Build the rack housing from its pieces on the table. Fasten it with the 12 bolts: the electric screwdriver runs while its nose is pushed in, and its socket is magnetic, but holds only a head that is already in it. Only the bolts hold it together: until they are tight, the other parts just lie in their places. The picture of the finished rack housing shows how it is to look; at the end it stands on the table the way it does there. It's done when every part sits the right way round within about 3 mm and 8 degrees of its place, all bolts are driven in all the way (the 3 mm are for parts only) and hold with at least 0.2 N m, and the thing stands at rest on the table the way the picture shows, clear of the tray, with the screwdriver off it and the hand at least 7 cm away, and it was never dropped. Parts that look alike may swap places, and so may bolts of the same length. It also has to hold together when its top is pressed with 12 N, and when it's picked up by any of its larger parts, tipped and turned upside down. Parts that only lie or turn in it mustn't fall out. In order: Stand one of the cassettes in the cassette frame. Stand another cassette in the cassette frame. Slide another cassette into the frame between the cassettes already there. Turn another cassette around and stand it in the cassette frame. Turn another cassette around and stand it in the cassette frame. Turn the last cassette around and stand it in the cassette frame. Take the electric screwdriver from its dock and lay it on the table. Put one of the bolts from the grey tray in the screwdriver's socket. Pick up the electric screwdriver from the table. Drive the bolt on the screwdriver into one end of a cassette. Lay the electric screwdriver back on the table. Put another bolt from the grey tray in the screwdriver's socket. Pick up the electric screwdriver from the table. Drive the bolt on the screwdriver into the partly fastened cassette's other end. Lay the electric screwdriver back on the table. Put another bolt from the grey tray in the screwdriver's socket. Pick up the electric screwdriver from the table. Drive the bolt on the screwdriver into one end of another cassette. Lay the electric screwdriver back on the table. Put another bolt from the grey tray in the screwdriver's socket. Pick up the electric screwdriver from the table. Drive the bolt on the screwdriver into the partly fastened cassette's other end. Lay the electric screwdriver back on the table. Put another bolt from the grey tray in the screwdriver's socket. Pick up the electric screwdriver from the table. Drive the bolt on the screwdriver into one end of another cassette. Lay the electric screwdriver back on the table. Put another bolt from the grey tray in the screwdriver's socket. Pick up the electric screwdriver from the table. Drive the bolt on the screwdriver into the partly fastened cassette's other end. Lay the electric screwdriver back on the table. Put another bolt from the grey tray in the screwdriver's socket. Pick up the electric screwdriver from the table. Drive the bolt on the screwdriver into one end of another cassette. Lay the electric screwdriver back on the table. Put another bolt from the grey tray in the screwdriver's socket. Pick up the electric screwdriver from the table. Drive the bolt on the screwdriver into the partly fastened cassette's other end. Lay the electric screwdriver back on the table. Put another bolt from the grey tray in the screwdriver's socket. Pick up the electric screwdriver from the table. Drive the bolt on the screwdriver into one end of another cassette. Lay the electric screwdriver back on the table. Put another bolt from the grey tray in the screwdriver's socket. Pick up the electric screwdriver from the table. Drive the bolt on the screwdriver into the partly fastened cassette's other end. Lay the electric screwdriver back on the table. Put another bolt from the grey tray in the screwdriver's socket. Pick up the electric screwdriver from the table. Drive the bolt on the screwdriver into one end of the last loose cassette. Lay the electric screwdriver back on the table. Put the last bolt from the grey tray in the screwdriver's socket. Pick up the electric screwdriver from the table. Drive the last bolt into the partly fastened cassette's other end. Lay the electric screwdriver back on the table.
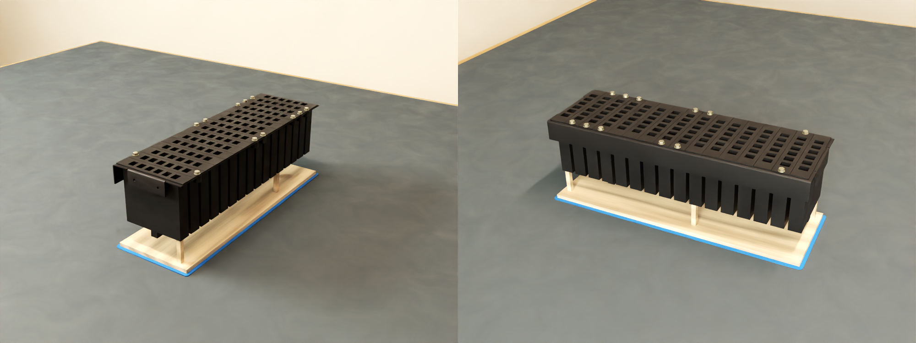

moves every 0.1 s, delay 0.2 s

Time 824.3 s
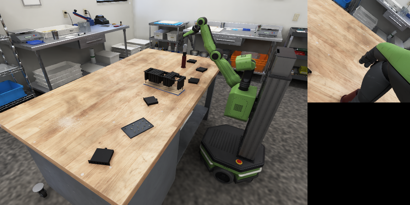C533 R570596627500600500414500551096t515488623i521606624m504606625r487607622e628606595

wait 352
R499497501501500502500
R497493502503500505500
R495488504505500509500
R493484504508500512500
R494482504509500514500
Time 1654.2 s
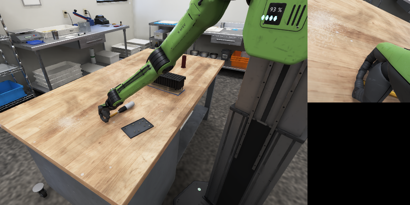C533 R428652440488599492436498577000t518539606i520551608m507545564r490542557e508558422

R503499499
R503500498
R503500499
R502500499501500499500
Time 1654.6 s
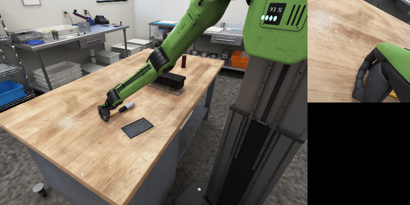C533 R429651440490599494436498577000t518539606i520551608m507545564r490542557e508558422

R502501499
R501501498501500499500
R502500498
R502500498501500499500
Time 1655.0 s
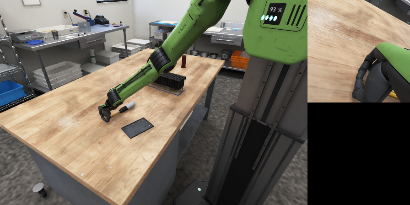C533 R430651439492600495436499577000t518539606i520551608m507545564r490542557e509558423

R501501499501499499500
R500500499501499499500
R500500499501500498500
R500500500502500498500
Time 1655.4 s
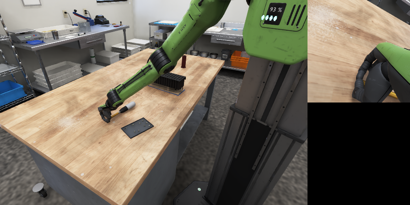C533 R431652439493600496435499576000t517539606i520551608m507545564r490542557e509559422

hold
R500499501501500499500
R499499502
R499500503500500501500
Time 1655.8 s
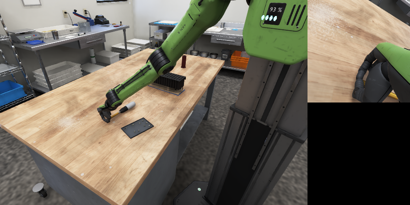C533 R431652439496600498435499576000t517539606i520551608m507545564r490542557e508559421

R500500503499500502500
R500500503499501502500
R500500503499501502500
R500500502499500502500
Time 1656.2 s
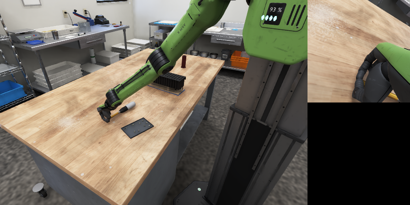C533 R430652440495600497435499576000t517539606i520551608m507545564r490542557e508558422

R500500502499500502500
R499500502
hold
R500500500501500499500
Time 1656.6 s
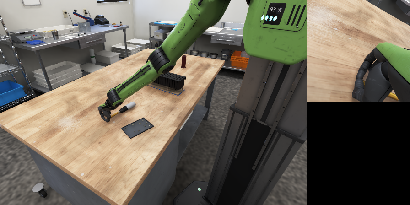C533 R430652441492600496436498576000t518539606i520551608m507545564r490542557e508558422

R500499500
R500499500501500499500
R501499499501500498500
R502500499501500499500
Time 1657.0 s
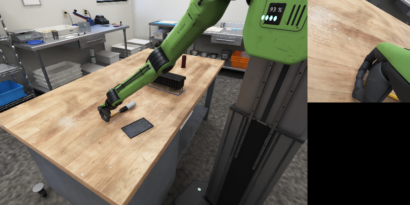C533 R430652441493600496436498577000t518539606i520551608m507545564r490542557e508558422

R502500499
R500500499499500501500
R498500499
R496500497499500501500
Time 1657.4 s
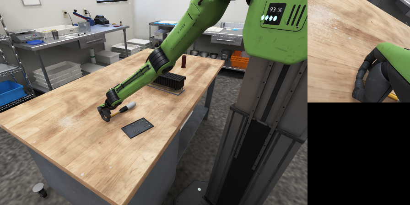C533 R430652441495600497436498576000t518539606i520551608m507545564r490542557e508558422

R496500496
hold
Rt501504498i500497499
Rt501503499i500496498
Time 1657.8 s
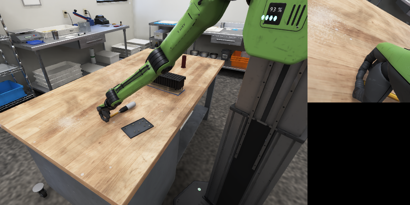C533 R429652440493600496436499577000t517540606i520551608m507545564r490542557e507558420

hold
R500500500i501497498
hold
R500499500i501496497
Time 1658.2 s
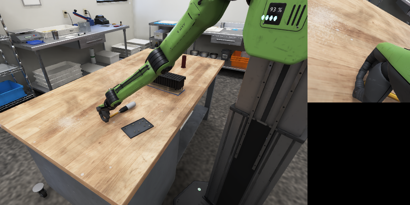C533 R429652440493600496436499576000t517539606i519550608m507545564r490542557e507558420

R500496499500500501500t500501499i499500498m500499502r500500502
R501493500500500502500t500495501i499507499m499500506r500499505
R502490502500500502500t500492501i498512500m499500506r500500506
R503488504501500503500t500492502m500500506r500499506
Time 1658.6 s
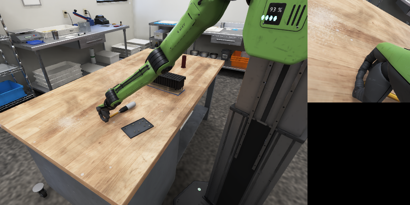C533 R429651440493600496436498576000t518540606i520550607m507544565r490542558e507558421

R505488506501500503500t500495500i499506501m500499504r500499504
R506490507500499503500m500499503
R507492508500499503500m500500502
R507493510500498502500
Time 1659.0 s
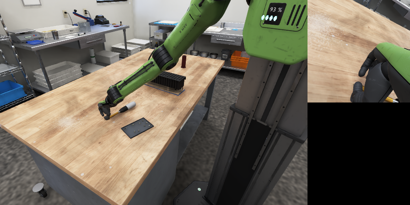C533 R430646441489599497436495576006t517532607i518562607m506544572r490541565e512557429

R508495508500498502500
R507495506500498501500
R505496504
R504498502500499500500
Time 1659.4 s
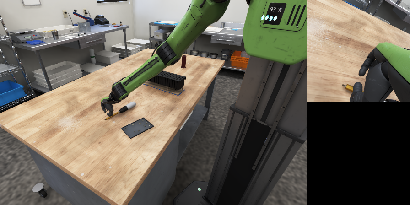C533 R433643445486599497434493575007t518531606i518563608m506544574r490540566e516554436

R503499501
hold
hold
R500500500500500500500
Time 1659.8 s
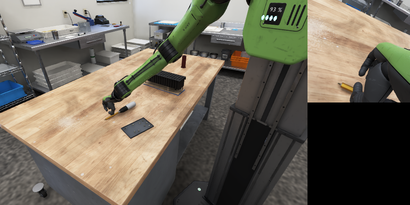C533 R435642446485599497433492574007t518531606i518563608m506544574r490540566e518553439

hold
hold
hold
hold
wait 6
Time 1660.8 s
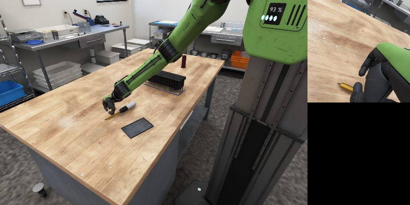C533 R435642446485599497433492574007t518531606i518563608m506544574r490540566e518553439

hold
hold
hold
hold
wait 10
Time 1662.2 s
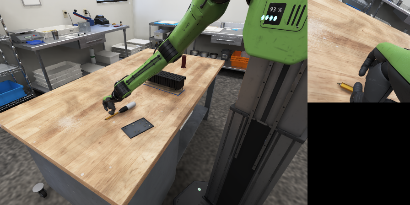C533 R435642446485599497433492574007t518531606i518563608m506544574r490540566e518553439

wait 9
Rt500497504i500503505m500500504
Rt500486514i500517515m499505522
Rt501471518i502532517m498528543
Rt500467512i503534510m498551544
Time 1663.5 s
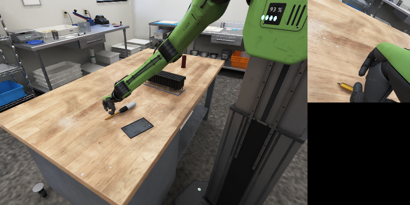C533 R435642446485599497433492574008t517530607i518563609m506543575r490540566e518553439

Rt498473503i506524501m498551526
Rt497485499m503534507
Rt498492499i503504499m502517500
hold
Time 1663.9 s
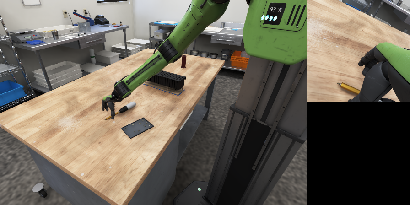C533 R435642446485599497433492574085t517496625i521602625m504589625r490540566e518553439

Rm501504500
hold
hold
hold
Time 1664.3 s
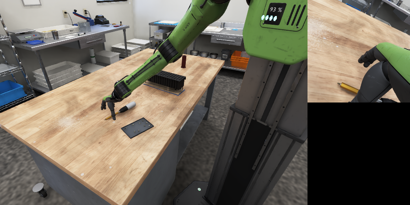C533 R435642446485599497433492574096t515488623i524606624m506606625r490540566e518553439

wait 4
R499496500499499501500t500512501i500493501m500493500
R498489501498498504500t500517501i500488501m500488500
R498481500497495506500t500515501i500487501m500489500
R499475495494492507500t499513500i500489500m500489500
R500474490493490506500t499507500i500489500m500488500
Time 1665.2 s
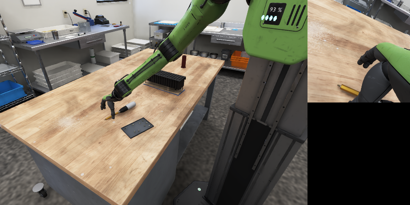C533 R434640446482598495432491573086t516498624i524598626m507600626r490540566e519551441

R503479487493491504500t500507500i500490500m500488500
R505485486493493502500i500501500m500500499
R505490489495495501500t501509500i500500499m500500499r500500498
R504495493497497500500t500509500i500499500m500499500r500500497
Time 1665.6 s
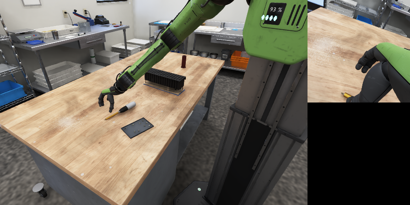C533 R434629442476596484424492564059t515510624i524584626m506585626r490540566e520540452

Rt500507499i500497500r500500497
Ri500497500m500496500r500500497
Rt500494500m500497500r500500503
Ri500498500
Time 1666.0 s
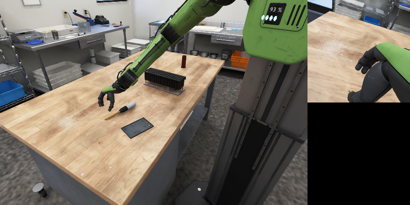C533 R435627439476594478421494561048t515520624i524583626m506583625r490540563e520536455

B500500498
R502499504 B500500488
R507499515500503499500 B500500471
R513500528500506498500 B500500453
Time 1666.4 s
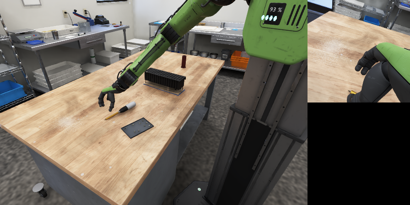C533 R435627439476595478421494561051t515515624i524580625m506581625r490540566e521536455

R518500535499507498500 B500500442
R517500529499506498500 B500500440
R510500515 B500500445
R500499499500500500500 B500500458
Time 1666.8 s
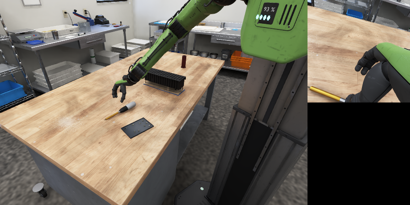C533 R451627467474595482434496575051t515514624i524580625m506581625r490540566e533531466

R489499485501497501500 B500500476
R479500473501494502500
R476500470501493502500
R481500476501495501500
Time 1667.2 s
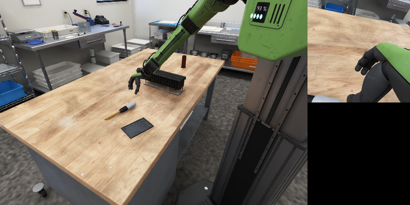C533 R467627485472595485445497583051t515514624i524580625m506581625r490540566e546530473

R490500487501497501500
R497500495
hold
hold
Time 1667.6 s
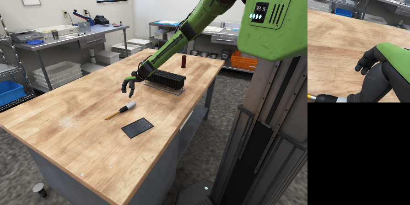C533 R459627475472595484439494579051t515514624i524580625m506581625r490540566e545536469

hold
hold
hold
hold
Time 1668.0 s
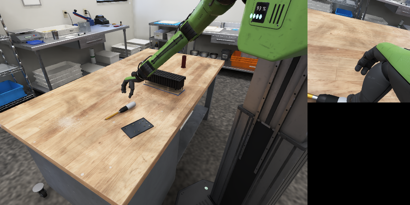C533 R458627474471595484438494579051t515514624i524580625m506581625r490540566e545536469

hold
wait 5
R500500499
R501505497498498500500
R502511493496496501500
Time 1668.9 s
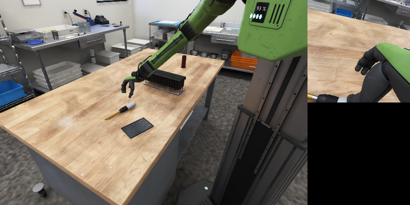C533 R458627475471595484438494579051t515514624i524580625m506581625r490540566e545536469

R503516491495495501500
R504517490494495502500
R503514491495496502500
R503510493497497501500
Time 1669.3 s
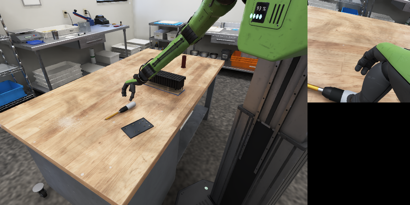C533 R459632471471593477434498575051t515514624i524580625m506581625r490540566e546540467

R501505496498498501500
hold
R500500499
hold
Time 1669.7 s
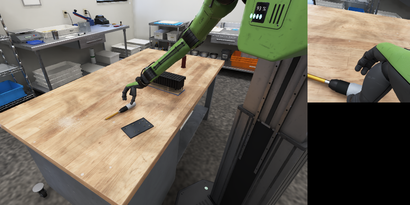C533 R460635469471591472431500572051t515514624i524580625m506581625r490540566e547544464

hold
hold
hold
hold
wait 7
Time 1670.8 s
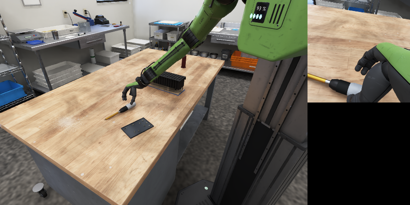C533 R460636469471591472431500572051t515514624i524580625m506581625r490540566e547544464

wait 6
R500500500
R501504501
R501509501
R501514501
R499517500
R499517500
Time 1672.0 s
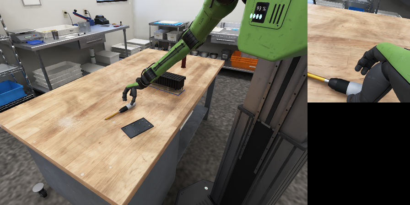C533 R461637469471591472431500572051t515514624i524580625m506581625r490540566e547546463

R499514500
R500511500
R501507500500500500500
R501504500
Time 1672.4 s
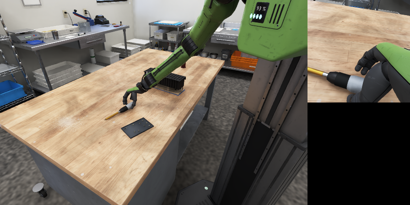C533 R460644469470591472431500572051t515514624i524580625m506581625r490540566e546552457

hold
hold
hold
hold
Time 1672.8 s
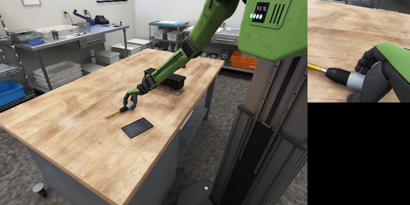C533 R461646469470591472431500572051t515514624i524580625m506581625r490540566e545553455

Rt500505500i500495500m500495500
hold
Ri500495500m500495500
Rt500504500i500495500m500495500
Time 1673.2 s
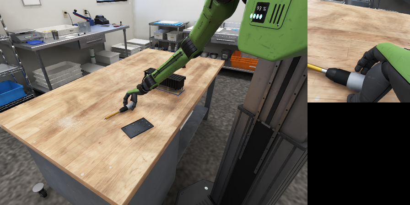C533 R461646469470591472431500572047t515516624i524578626m506578625r490540566e545553455

Ri500495500m500495500
Rt500503500i500495500m500495500
Rt499504500i500495500m500495500
Ri500499500m500495500
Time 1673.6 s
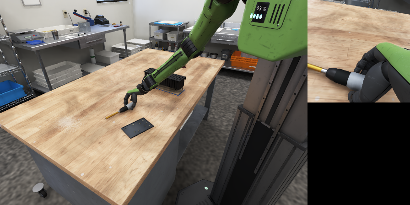C533 R461646469470591472431500572036t516521624i524572626m506572625r490540566e545553455

Rt500504500m500501500
R500500499t500501500i500497500m500499500
Rt501505499i500494499m500497499r500500499
Rt501509498i499492498m500494498r500500497
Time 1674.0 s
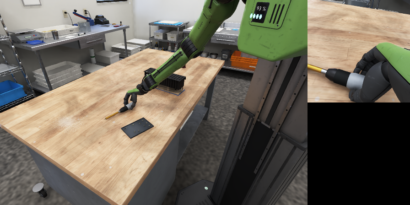C533 R461646469470591472431500573032t515523624i524571626m506570626r490540566e545553455

Ri499493498
Rt501510498i499493499m500494499r500500497
Rm500495499r500500497
hold
